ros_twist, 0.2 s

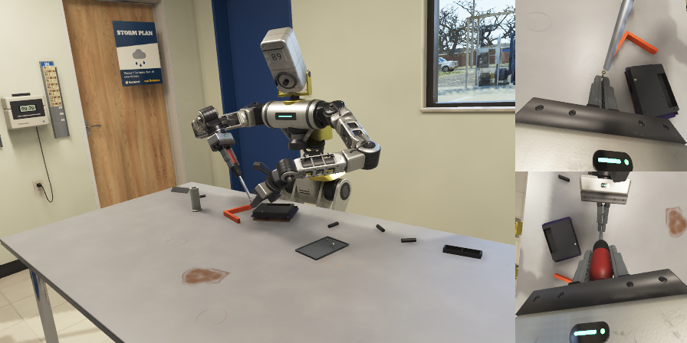R 475 46 248, -4 49 -87, 93 34 15, 30. L 469 136 107, 6 -74 -67, -100 -9 0, 2. Base. Camera 1415 1137 549, -68 -70 -23, -70 71 -9

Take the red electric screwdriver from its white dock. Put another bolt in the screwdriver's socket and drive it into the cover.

right_twist: {linear: {x: 0.006, y: -0.001, z: -0.021}, angular: {x: 0.00, y: 0.00, z: 0.00}}
right_gripper: {position: 0.020}
left_twist: {linear: {x: 0.000, y: 0.000, z: 0.000}, angular: {x: 0.00, y: 0.00, z: 0.00}}
left_gripper: {position: 0.000}
cmd_vel: {linear: {x: 0.000, y: 0.000}, angular: {z: 0.00}}
